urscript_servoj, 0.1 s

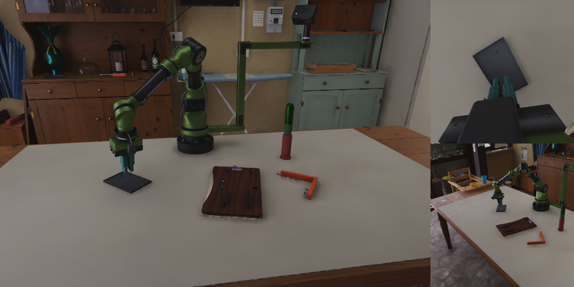R joints -1 40 -47 102 3 66 81, 313 -261 65, -19 -9 -98, -48 88 1, 10. Camera 1257 -93 507, -92 14 -36, 15 99 0
servoj([-0.0155, 0.7021, -0.8244, 1.7740, 0.0547, 1.1514, 1.4087])
rq_move(227)

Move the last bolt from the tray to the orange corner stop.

servoj([0.0468, 0.6978, -0.8535, 1.8392, 0.0776, 1.0868, 1.3924])
